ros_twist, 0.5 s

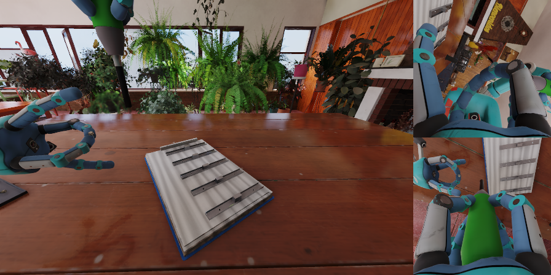R 424 -10 324, 2 -1 -100, -70 -71 -1, 27, tips 0 -21 122, 20 0 122, 0 20 122, -21 0 122. L 430 51 153, -1 -100 -3, 95 -1 31, 0, tips 0 5 111, 75 0 122, 0 -5 111, -76 0 122. Base. Head -24 25. Camera 162 -37 250, 83 -36 -42, -40 -92 0

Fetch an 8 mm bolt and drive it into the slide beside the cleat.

right_twist: {linear: {x: 0.000, y: 0.000, z: 0.000}, angular: {x: 0.00, y: 0.00, z: 0.00}}
right_gripper: {position: 0.013}
right_thumb: {thumb_x: 0.000, thumb_y: 0.000, thumb_z: 0.000}
right_index: {index_x: 0.000, index_y: 0.000, index_z: 0.000}
right_middle: {middle_x: 0.000, middle_y: 0.000, middle_z: 0.000}
right_ring: {ring_x: 0.000, ring_y: 0.000, ring_z: 0.000}
left_twist: {linear: {x: -0.005, y: -0.097, z: 0.008}, angular: {x: -0.07, y: 0.12, z: 0.00}}
left_gripper: {position: 0.000}
left_thumb: {thumb_x: 0.000, thumb_y: 0.000, thumb_z: 0.000}
left_index: {index_x: 0.000, index_y: 0.000, index_z: 0.000}
left_middle: {middle_x: 0.000, middle_y: 0.000, middle_z: 0.000}
left_ring: {ring_x: 0.000, ring_y: 0.000, ring_z: 0.000}
cmd_vel: {linear: {x: 0.000, y: 0.000}, angular: {z: 0.000}}
head: {pan: 0.00, tilt: 0.00}
